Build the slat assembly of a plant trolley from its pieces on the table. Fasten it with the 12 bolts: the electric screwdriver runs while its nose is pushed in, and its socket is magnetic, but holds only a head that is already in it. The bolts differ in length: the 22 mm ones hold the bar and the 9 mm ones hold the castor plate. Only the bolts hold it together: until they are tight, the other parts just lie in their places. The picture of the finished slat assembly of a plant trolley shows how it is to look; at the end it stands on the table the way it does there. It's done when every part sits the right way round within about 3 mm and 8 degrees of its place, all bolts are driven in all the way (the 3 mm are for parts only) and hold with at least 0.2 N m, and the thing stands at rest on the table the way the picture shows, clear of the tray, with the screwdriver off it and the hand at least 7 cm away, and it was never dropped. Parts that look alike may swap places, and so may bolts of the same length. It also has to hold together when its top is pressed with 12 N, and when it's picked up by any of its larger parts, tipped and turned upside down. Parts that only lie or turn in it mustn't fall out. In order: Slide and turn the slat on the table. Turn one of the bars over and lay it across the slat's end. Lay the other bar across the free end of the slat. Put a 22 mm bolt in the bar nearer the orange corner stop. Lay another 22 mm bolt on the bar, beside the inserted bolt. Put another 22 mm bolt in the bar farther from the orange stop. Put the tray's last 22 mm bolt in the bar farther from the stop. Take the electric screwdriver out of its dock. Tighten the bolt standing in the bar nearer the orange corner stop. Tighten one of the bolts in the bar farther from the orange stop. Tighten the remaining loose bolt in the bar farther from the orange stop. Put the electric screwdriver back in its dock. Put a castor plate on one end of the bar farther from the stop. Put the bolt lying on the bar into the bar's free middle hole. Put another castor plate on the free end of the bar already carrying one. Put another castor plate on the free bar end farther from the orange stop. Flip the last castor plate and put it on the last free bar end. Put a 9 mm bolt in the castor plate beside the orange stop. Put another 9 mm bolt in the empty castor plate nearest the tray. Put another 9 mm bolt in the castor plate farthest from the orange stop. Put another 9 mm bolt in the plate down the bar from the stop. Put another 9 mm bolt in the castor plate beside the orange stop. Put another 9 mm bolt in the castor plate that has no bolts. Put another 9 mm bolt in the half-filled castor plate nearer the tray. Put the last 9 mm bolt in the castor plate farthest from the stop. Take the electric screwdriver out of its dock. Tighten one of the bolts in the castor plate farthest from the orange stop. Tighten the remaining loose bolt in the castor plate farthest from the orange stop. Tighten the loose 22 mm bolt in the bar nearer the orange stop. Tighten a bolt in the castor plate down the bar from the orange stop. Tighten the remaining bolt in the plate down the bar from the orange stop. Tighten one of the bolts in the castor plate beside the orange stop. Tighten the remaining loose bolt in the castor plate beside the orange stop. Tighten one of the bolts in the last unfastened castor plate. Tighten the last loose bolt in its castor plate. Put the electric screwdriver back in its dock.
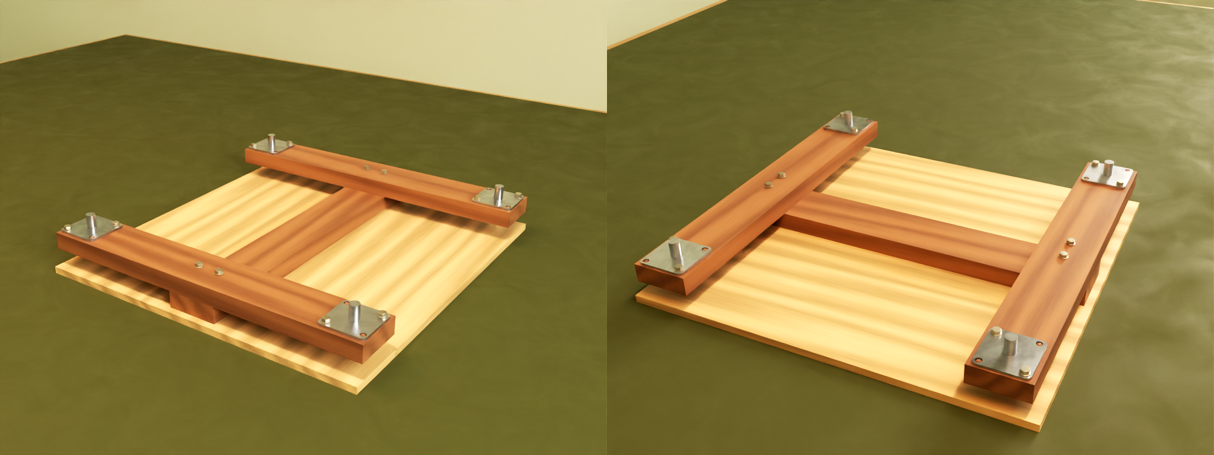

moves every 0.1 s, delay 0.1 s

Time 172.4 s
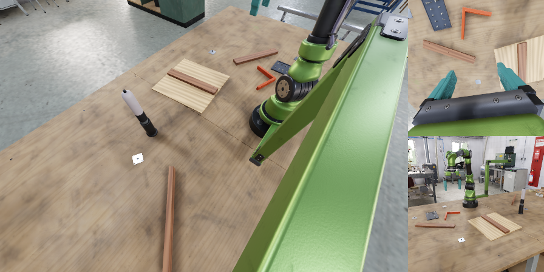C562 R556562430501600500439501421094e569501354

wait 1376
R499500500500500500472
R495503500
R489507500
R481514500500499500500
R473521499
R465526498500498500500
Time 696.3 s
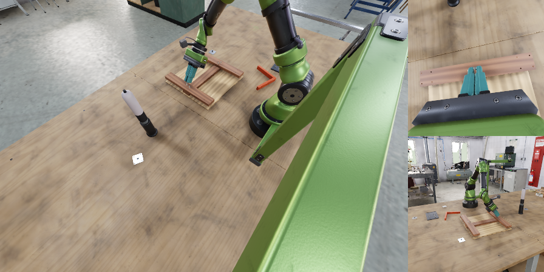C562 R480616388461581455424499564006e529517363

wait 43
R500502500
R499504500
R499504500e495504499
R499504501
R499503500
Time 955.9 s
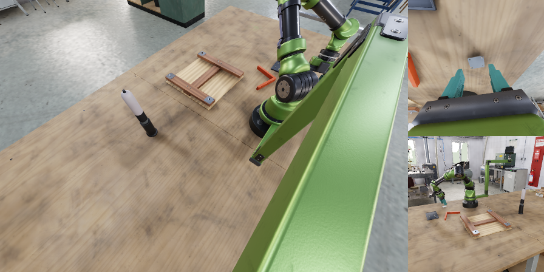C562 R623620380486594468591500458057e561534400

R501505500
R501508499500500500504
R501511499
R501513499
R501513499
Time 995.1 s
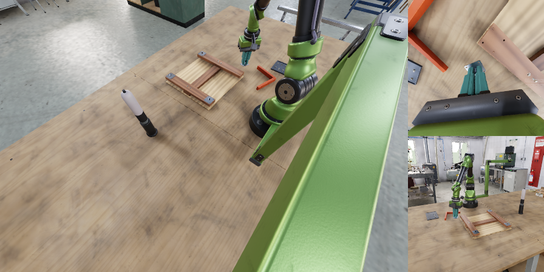C562 R555618428504600507403505477007e556507368

R493496490496463504500
R493496489497464505500
R493496489498464505500
R493496489498463505500
R494496489498463506500
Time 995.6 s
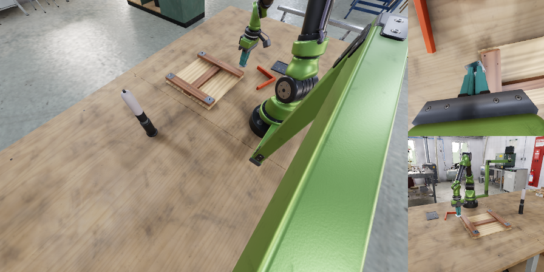C562 R551616422494600500440496420007e563505367

R494496490499464507500
R494496490500464507500
R494496489501464508500
R494496489502464509500
R495498490502466508500
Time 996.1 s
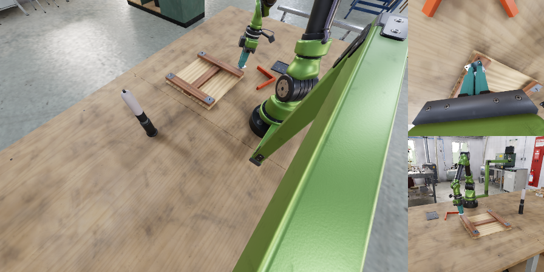C562 R547614416485598491505492400007e567504366

R496501491502469507500
R497504493501475507500
R498505495501482505500
R499506497501490503500
R499507499501495501500
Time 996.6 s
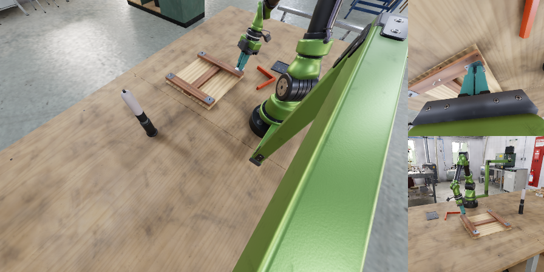C562 R545614412478596484555498416007e570505367

R500505500
hold
hold
hold
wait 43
R501500501500500501500
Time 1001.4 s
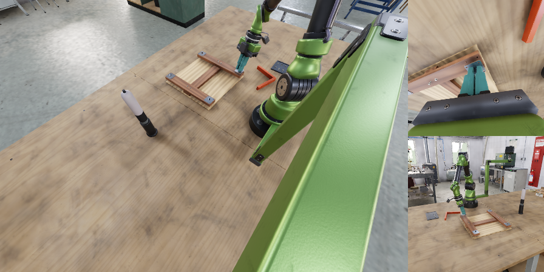C562 R545616412478596484558499419007e570505368

R501501502500501501500
R501504502
R501507501
R501506501
R500504501
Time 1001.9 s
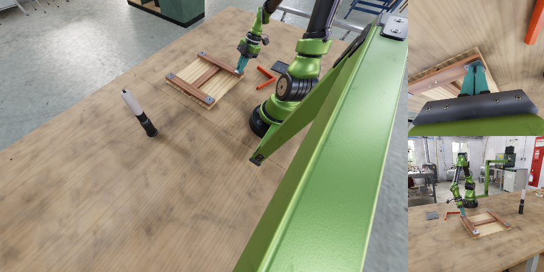C562 R546619412477596484558500418007e571506370

R500502501
R500502500
R500502500
R500502500
hold
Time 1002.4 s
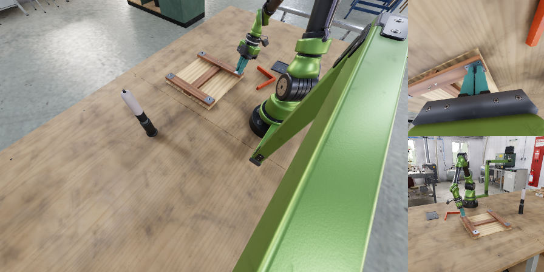C562 R546620412477596484557500418007e571507371

hold
hold
hold
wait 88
R500501500500500500514
R500501500500500500513
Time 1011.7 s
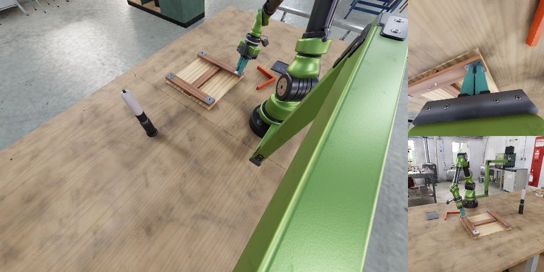C562 R546620413477596484557500418007e571507371

hold
hold
hold
R500497500
R500492501500501500500
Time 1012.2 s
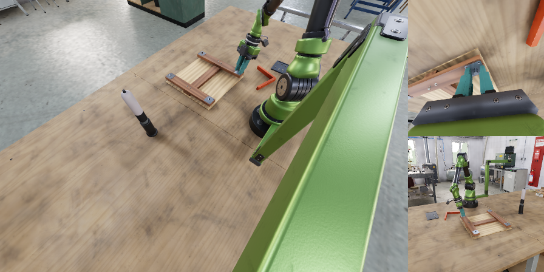C562 R546620412477596484557500418020e571507371

R502489507501506499500
R504489515501512498500
R507492525502520497500
R511494535504527495500
R515497541505533495500
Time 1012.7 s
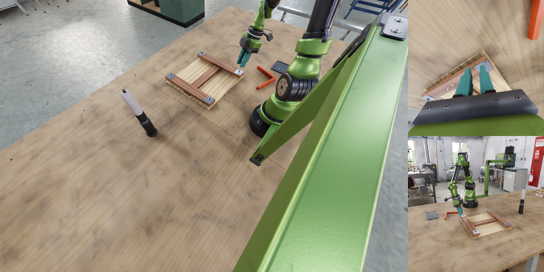C562 R548615421478597492537501407020e570506369

R518499543505536496490
R522501541506537497500
R525501538507538497500
R527501532507538498500
R529500527508537500500
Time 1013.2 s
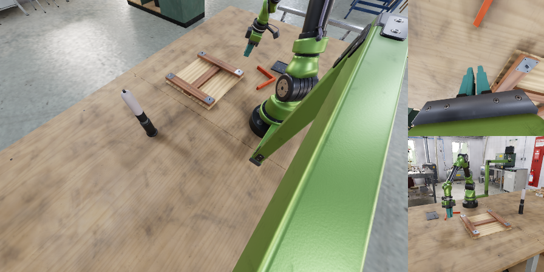C562 R560614443487598515469511405009e568508374

R531500521509537501500
R533500516509537501500
R533500510510537502500
R534500504511537503500
R534499498512536504500
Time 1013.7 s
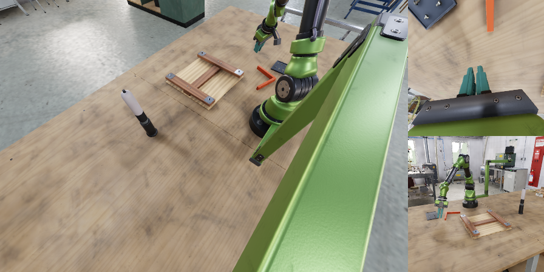C562 R577615452503593536416522451009e565509375

R533498494512535504500
R533498488513535505500
R532499483514534505500
R530499480515533505500
R527499478516531506500
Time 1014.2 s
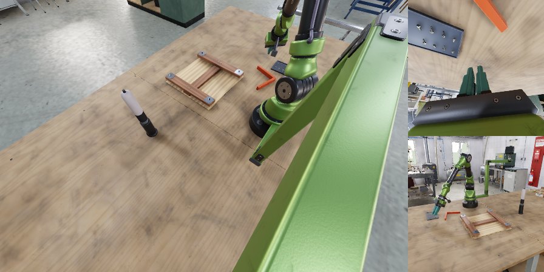C562 R595614446524583550403517518009e562508371

R523502479514526505500
R518505483511520504500
R511506489508513503500
R506505494504507501500
R502504497501503500500e505501502
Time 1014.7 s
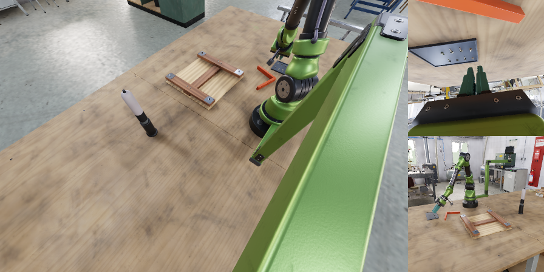C562 R605615437538574555417501556009e566506369

hold
hold
hold
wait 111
R501502500501500500500
R502506499503500498500
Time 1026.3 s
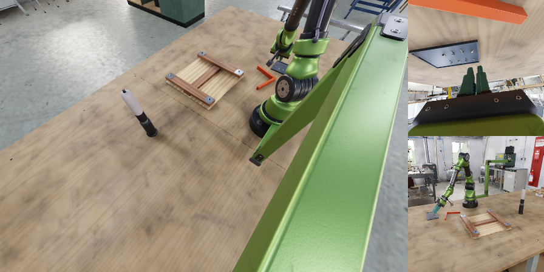C562 R605616437539574555418501557009e567506370

R501511499505500497500
R500516499507499495500
R500518499507499495500
R499515498505499497500
R499510499503500498500
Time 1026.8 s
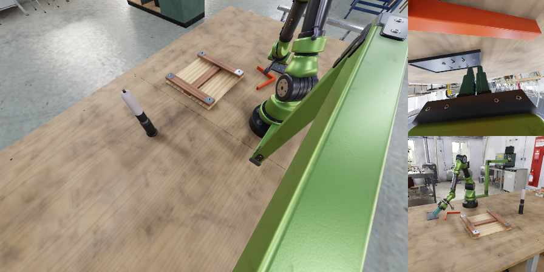C562 R606623437542566562417500556009e569511379

R501506498501500499500
R501504498
R501503499
R500503499
R500503500
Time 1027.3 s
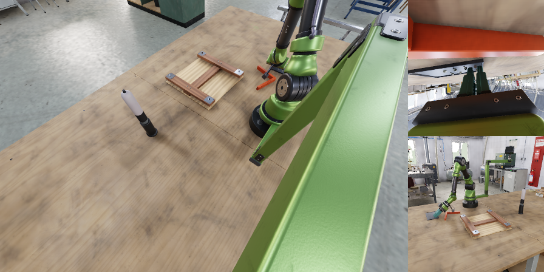C562 R606626436543564564417500556009e569514383

hold
R500501500
R500501499500500500491
hold
hold
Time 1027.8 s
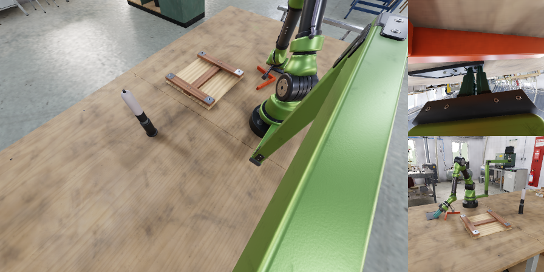C562 R606627436543563564417500556009e570515384

hold
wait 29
R499500500
R499496500499500501500
R495491500498500504500
R485487499496499510500
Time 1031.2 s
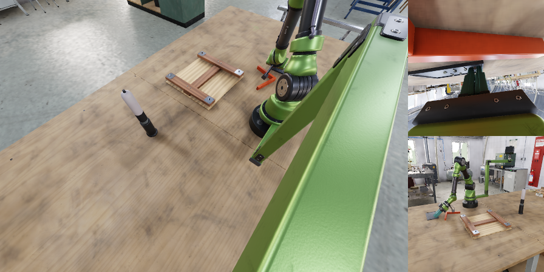C562 R605626436543564564417500556006e569514383

R473487497492499516500
R462489494486499522500
R454491492482499526500
R452493489480500527500
R453494487479501526500
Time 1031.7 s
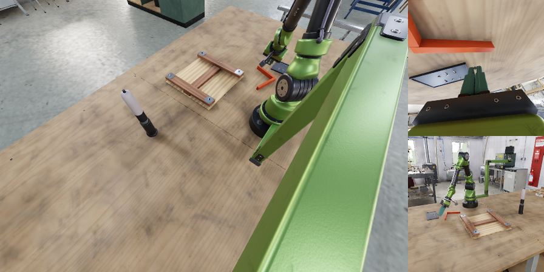C562 R589620433518585549419484557006e569504366

R453493483475502524500
R453490478470503522500
R456491475468503518500
R460494475468502515500
R468500479473502511500
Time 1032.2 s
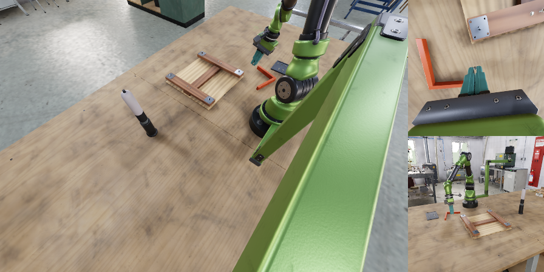C562 R564616422479598502430484569006e564505367

R478504484480501507500
R487507490487501504500
R494508496
R498506499
R500503500500500500500
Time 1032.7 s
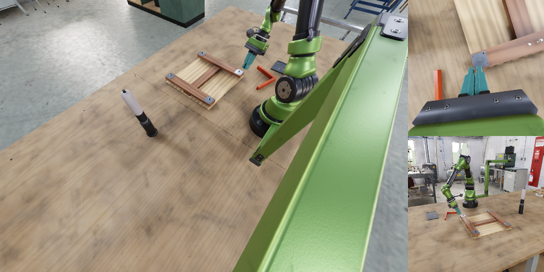C562 R553617415468590472433499574006e561511377

R500501500
hold
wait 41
R500501500
R499503501
R499504501
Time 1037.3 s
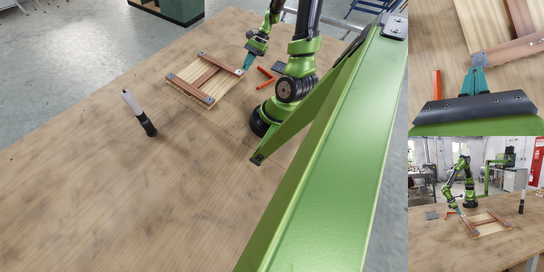C562 R553618415468590472433499574006e561511378

R499503501
R500503500
R500503499
hold
R500501499
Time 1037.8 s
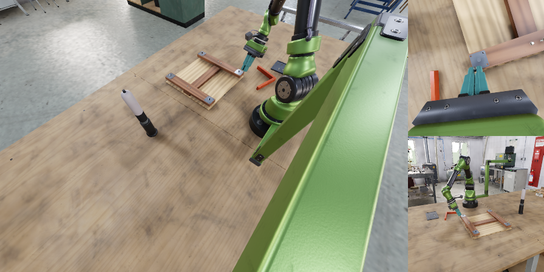C562 R553620415468590472433499574006e560512379

R501500500
R500500501
R500501501
hold
R500501500
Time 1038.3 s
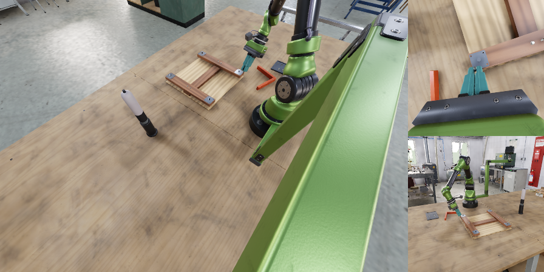C562 R553620415468590472433499574006e560513379

R499502500
hold
hold
R500500500
hold
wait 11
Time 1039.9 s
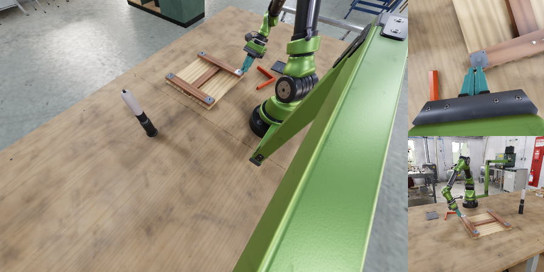C562 R553621415468590472433499574006e560513379

hold
hold
hold
hold
hold
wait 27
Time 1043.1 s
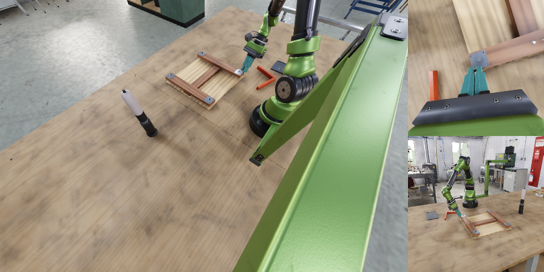C562 R553621415468590472433499574006e560513379

hold
hold
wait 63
R500501499
R500502499500500500514
R499501499500500500504
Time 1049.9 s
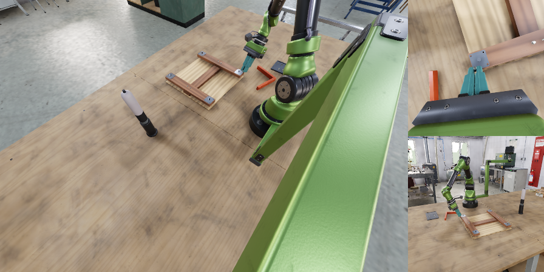C562 R553621415468590472433499574006e560513379

R499499499
R500495499499500500500
R503491498498504498500
R508489495496509496500
R512490491492515494500
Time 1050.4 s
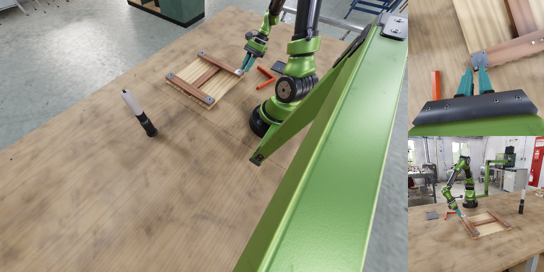C562 R554619415468590471435501576010e560512378

R517492489489522491500
R521495486487528489500
R522498484486532487500
R521499485485533486500
R521499487484533486500
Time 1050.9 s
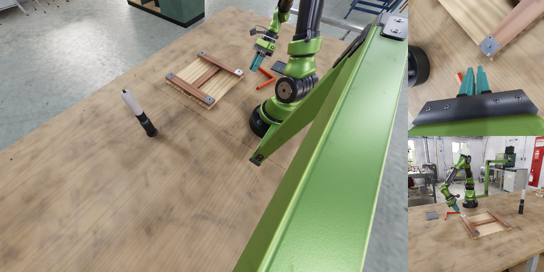C562 R563615408470590467476526593010e560510375

R521499490484532485500
R519499494484532485500
R519499499485532485500
R519499504485532485500
R520499508484532484500
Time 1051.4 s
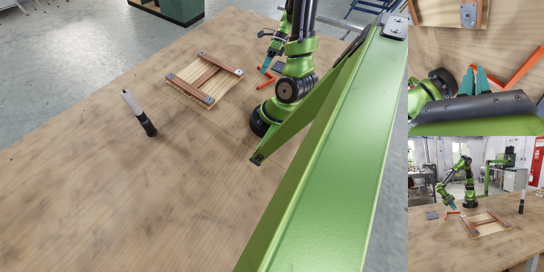C562 R574615404472587459542550576010e557513380

R521500511484532484500
R522500515485531484500
R525500519484531484500
R527500522484531484500
R530499524484530483500
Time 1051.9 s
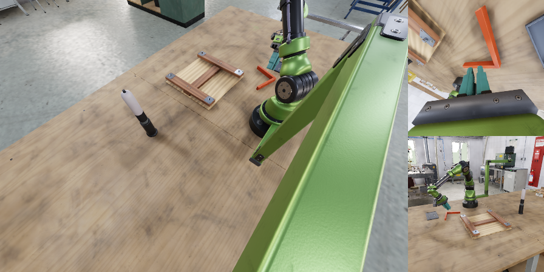C562 R586614411470582451588544519010e556526393

R531499526484529483500
R532500528484528484500
R529502526486525486500
R524503521489520488500
R517504514492513491500
